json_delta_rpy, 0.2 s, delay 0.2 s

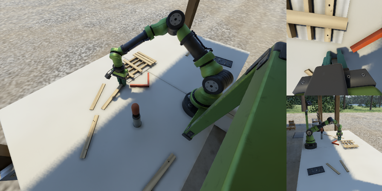R 463 177 775, 1 0 -100, -96 -26 -1, 22. Camera 29 445 1297, 40 -44 -80, -74 -67 0

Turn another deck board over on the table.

{"arm": {"grip": 0.39}}
